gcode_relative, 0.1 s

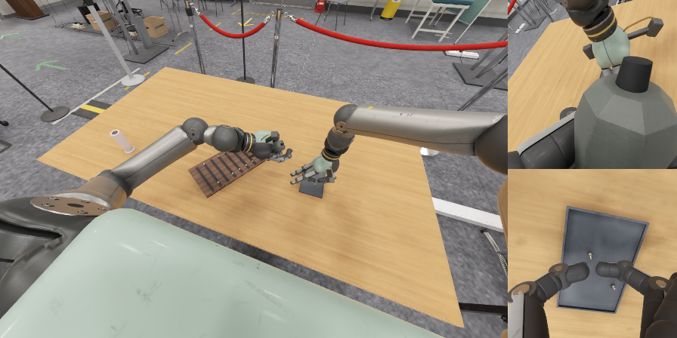R 553 -91 27, -13 1 -99, -29 96 5, 6, tips 0 -12 129, 23 103 129, 0 11 130, -23 98 133. L 534 48 191, 48 -76 -42, -84 -28 -46, 0, tips 0 4 140, 23 33 49, 0 18 74, -23 33 49. Base. Head 20 55. Camera 123 26 640, 54 20 -82, 35 -94 0

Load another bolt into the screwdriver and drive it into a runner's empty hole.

T1 G91 G1 X0.0 Y0.0 Z0.0 A0.0 B0.0 C0.0 S6.1
T2 G91 G1 X24.7 Y29.2 Z5.4 A-5.1 B3.0 C4.4 S0.0
